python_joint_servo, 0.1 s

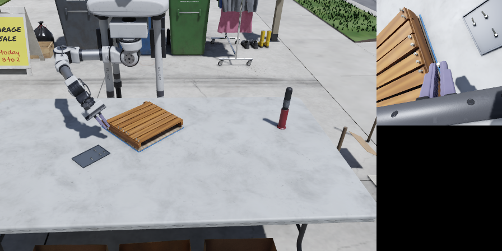R joints 91 92 -96 120 -64 56 -8, 655 -95 845, 25 57 -78, 50 -77 -40, 6. Torso joints 568. Base. Camera 2018 202 1727, -84 6 -54, 6 100 2
arm.servo_j([1.594, 1.601, -1.667, 2.088, -1.111, 0.970, -0.138])
arm.gripper.move(0.006)
torso.move(0.568)
base.move(0.000, 0.000, 0.000)

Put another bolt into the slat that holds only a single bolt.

arm.servo_j([1.623, 1.535, -1.641, 2.140, -1.150, 1.023, -0.443])
arm.gripper.move(0.000)
